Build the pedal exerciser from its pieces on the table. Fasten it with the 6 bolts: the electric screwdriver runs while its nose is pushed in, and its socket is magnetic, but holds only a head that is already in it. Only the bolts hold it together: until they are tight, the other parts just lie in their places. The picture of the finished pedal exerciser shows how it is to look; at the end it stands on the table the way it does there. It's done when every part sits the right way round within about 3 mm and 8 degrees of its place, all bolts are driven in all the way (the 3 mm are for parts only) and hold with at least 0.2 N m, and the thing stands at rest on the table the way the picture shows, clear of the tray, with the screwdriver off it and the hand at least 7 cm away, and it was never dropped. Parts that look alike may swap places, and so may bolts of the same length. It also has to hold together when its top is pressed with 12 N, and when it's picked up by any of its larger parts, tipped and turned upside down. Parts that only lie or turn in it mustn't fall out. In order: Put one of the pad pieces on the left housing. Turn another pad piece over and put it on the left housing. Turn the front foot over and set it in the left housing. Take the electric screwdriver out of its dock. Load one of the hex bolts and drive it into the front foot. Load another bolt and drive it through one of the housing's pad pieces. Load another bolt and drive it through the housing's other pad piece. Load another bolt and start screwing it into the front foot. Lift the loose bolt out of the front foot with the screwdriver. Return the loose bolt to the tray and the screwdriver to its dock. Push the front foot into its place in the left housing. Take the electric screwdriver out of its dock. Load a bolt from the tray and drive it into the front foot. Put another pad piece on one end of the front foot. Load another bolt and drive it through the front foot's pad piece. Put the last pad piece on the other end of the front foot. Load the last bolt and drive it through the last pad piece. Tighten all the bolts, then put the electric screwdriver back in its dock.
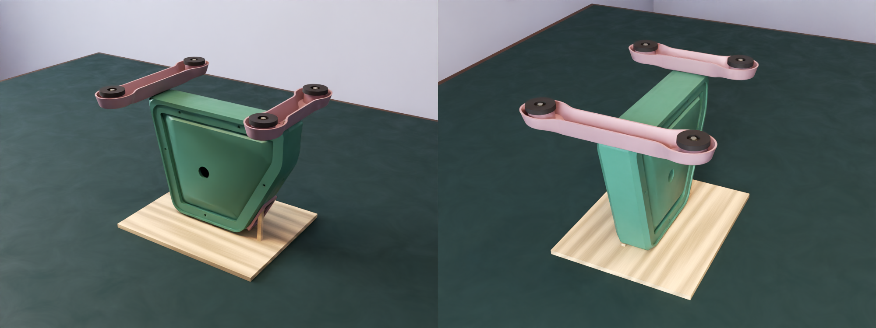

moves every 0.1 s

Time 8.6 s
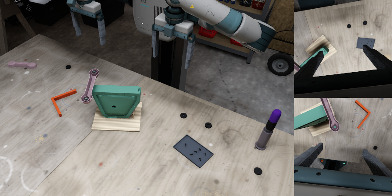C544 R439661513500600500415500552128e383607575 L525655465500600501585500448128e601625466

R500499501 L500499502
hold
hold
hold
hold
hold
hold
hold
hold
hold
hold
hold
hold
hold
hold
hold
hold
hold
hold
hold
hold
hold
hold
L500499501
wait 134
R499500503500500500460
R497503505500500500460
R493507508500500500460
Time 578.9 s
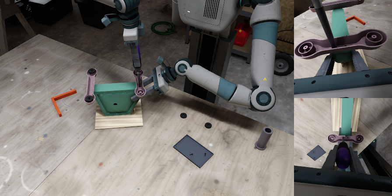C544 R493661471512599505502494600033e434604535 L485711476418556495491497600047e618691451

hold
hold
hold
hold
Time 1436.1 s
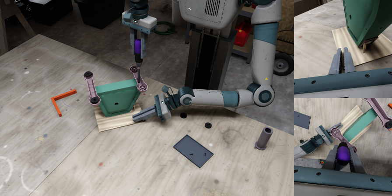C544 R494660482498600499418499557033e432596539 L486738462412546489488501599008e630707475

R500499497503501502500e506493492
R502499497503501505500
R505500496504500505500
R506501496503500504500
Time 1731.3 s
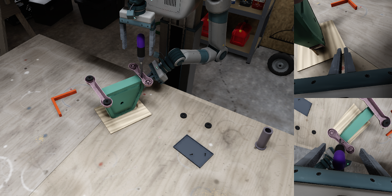C544 R492660490500600500407500538110e419592531 L487734509424561477471500596008e601718575

L477504491
L482506493
L489506495
L494505498
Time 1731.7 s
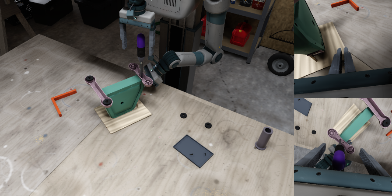C544 R492660490500600500407500538110e419592531 L480736506424561477471500596008e595719573

L498503499
hold
hold
hold
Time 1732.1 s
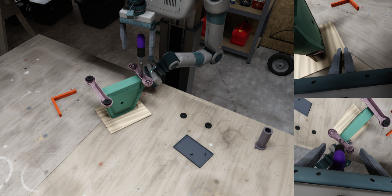C544 R492660490500600500407500538110e419592531 L480736506424561477471500596008e595719572

hold
hold
hold
hold
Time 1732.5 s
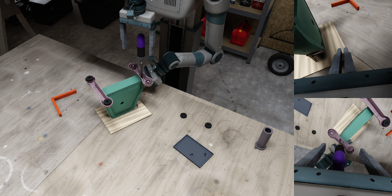C544 R492660490500600500407500538110e419592531 L480736506424561477471500596008e595719572

hold
hold
hold
hold
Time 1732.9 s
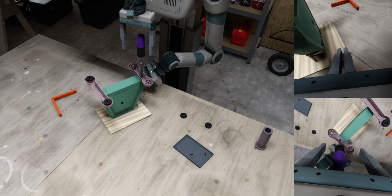C544 R492660490500600500407500538110e419592531 L480736506424561477471500596008e595719572

hold
hold
hold
hold
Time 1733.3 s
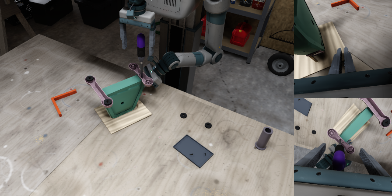C544 R492660490500600500407500538110e419592531 L480736506424561477471500596008e595719572

hold
hold
hold
hold
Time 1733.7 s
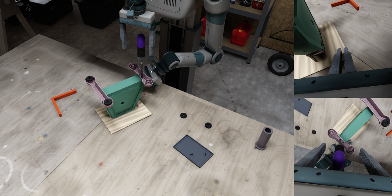C544 R492660490500600500407500538110e419592531 L480736506424561477471500596008e595719572

hold
hold
hold
hold
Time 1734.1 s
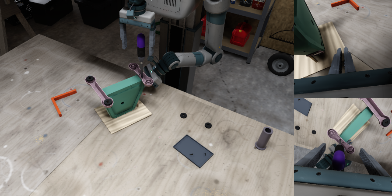C544 R492660490500600500407500538110e419592531 L480736506424561477471500596008e595719572

hold
hold
hold
hold
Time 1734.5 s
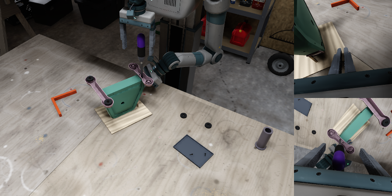C544 R492660490500600500407500538110e419592531 L480736506424561477471500596008e595719572

L500501501
L501502502
L501503502
L502503502
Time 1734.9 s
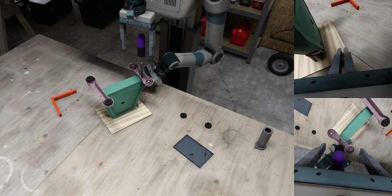C544 R492660490500600500407500538110e419592531 L480737506424561477471500596008e595719572

L502503502
L502504501
L501504501
L501505501
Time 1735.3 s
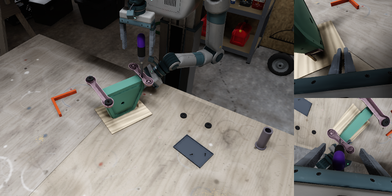C544 R492660490500600500407500538110e419592531 L480738506424561477471500596008e596719573

L500499501
hold
hold
hold
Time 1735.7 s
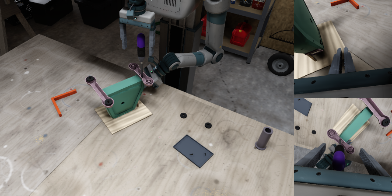C544 R492660490500600500407500538110e419592531 L480738506424561477471500596008e596719573

hold
hold
hold
hold
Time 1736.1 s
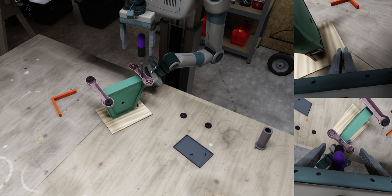C544 R492660490500600500407500538110e419592531 L480738506424561477471500596008e596719573

hold
L501499501
hold
hold
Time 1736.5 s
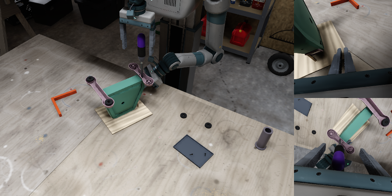C544 R492660490500600500407500538110e419592531 L481738506424561477471500596008e596719573

hold
hold
hold
hold
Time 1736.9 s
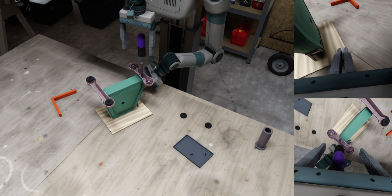C544 R492660490500600500407500538110e419592531 L481738506424561477471500596008e596719573

hold
hold
hold
L500501500
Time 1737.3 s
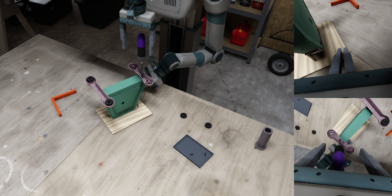C544 R492660490500600500407500538110e419592531 L481738506424561477471500596008e596719573

L500504501
L500506501
L501509501
L501511502
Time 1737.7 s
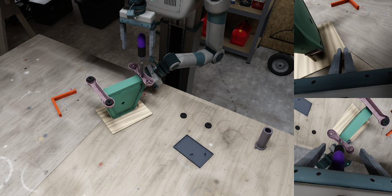C544 R492660490500600500407500538110e419592531 L480738506423560477471500596008e596719573

L502513502
L502514502
hold
L502515502
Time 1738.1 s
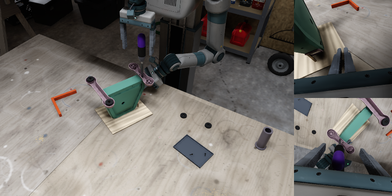C544 R492660490499600500407500538110e419592531 L480738506422558476471500596008e597719573

hold
hold
hold
hold
